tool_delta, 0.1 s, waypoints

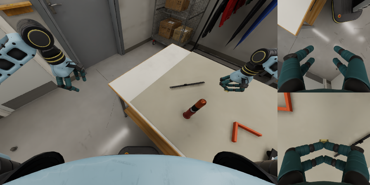R 538 451 340, 1 100 0, -87 1 49, 0, tips 19 -7 110, 19 7 110, -19 5 108, -19 -5 108. L -301 351 293, 0 100 0, -18 0 -98, 50, tips 19 33 131, 19 -33 131, -19 -33 131, -19 33 131. Base. Head 0 55. Camera 598, 1 82 57, 100 -1 0

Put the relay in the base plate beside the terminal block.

R501490502499501500500t500507495i500489490m500492494r500508494 L509504494501500500501t500500500i500500500m500500500r500500500 B453449445 E497500
